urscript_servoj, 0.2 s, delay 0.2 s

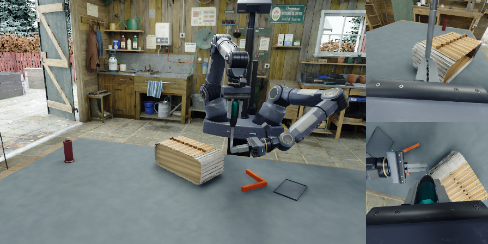R joints -37 46 -27 65 0 77 -4, 555 -52 307, 2 1 -100, 36 -93 -1, 31. L joints 29 73 40 91 50 29 39, 552 -40 153, 24 -95 -19, -97 -24 -1, 2. Torso joints 532. Base. Camera 1608 -47 567, -94 -20 -28, -21 98 3
servoj([-0.6499, 0.8045, -0.4719, 1.1281, 0.0040, 1.3450, -0.0754]) # right
rq_move(184) # right
servoj([0.5147, 1.2661, 0.6949, 1.5938, 0.8642, 0.5104, 0.6837]) # left
rq_move(251) # left
set_torso([0.532])
set_base([0.000, 0.000, 0.0000])

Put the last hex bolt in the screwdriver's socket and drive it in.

servoj([-0.6499, 0.8029, -0.4715, 1.1311, 0.0048, 1.3408, -0.0758]) # right
rq_move(255) # right
servoj([0.5137, 1.2659, 0.6941, 1.5927, 0.8644, 0.5116, 0.6854]) # left
rq_move(232) # left
